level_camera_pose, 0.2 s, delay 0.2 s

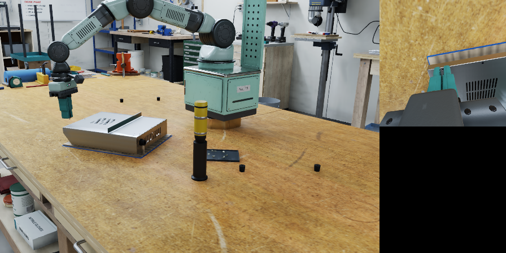R -437 352 1301, 6 100 -2, 36 0 93, 6. Camera 1217, 0 29 96, 100 -1 0
R391588575506600498536500593006

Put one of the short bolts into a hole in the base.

R390591576506600498536500593000
